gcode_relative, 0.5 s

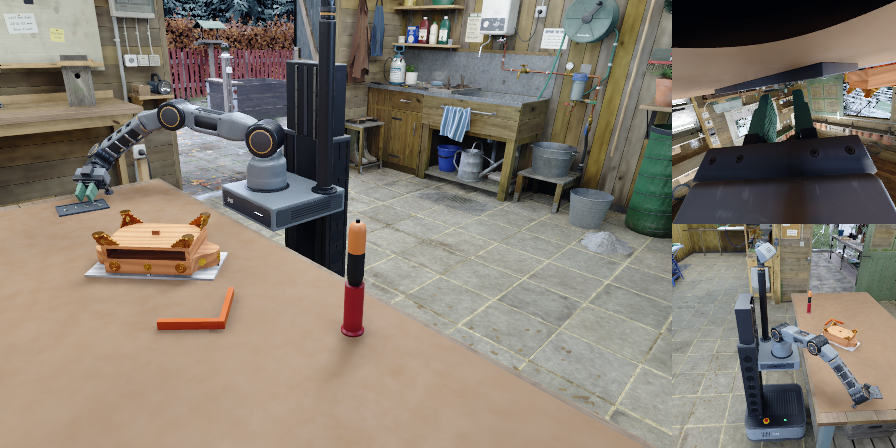R 549 -350 37, 58 64 -51, -74 67 1, 23. Base. Camera 928 1241 549, -64 -66 -39, -72 69 3

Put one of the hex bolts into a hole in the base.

G91 G1 X0.8 Y-2.7 Z-4.6 A-0.1 B0.0 C2.3 S10.4
